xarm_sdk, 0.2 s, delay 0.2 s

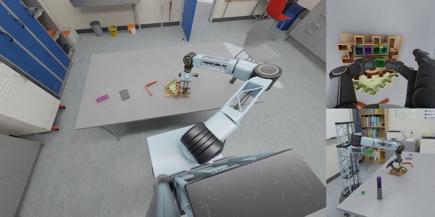R 609 -182 50, -18 9 -98, -93 31 20, 22, tips 0 -26 158, 30 95 176, 0 20 160, -30 94 176. Base. Camera 3 186 872, 47 -13 -88, -26 -96 0
arm.set_servo_cartesian([609.1, -182.2, 49.5, 168.7, 1.6, -109.0])
arm.set_gripper_position(123)
arm.move_thumb(0.0, -25.6, 158.1)
arm.move_index(30.3, 94.9, 175.9)
arm.move_middle(0.0, 19.8, 160.3)
arm.move_ring(-30.3, 94.4, 176.0)
base.move(0.0, 0.0, 0.0)

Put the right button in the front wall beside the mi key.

arm.set_servo_cartesian([608.9, -184.3, 48.5, 168.8, 0.2, -108.4])
arm.set_gripper_position(40)
arm.move_thumb(0.0, -22.4, 156.6)
arm.move_index(30.3, 95.1, 175.8)
arm.move_middle(0.0, 14.1, 158.0)
arm.move_ring(-30.3, 94.6, 175.7)
